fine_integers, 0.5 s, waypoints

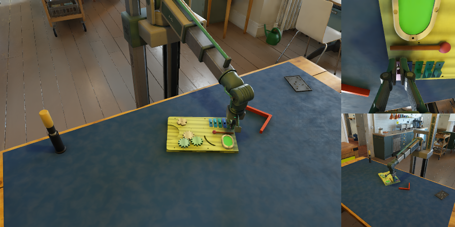R 700 17 37, -20 10 -97, -48 -88 1, 6. Base. Camera 1313 -603 872, -66 33 -67, 45 89 0
70025,1668,3708,-29756,7643,3385,592,0,0,0

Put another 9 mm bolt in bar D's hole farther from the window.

70022,1665,3411,-29724,7625,3367,906,2,-34,0
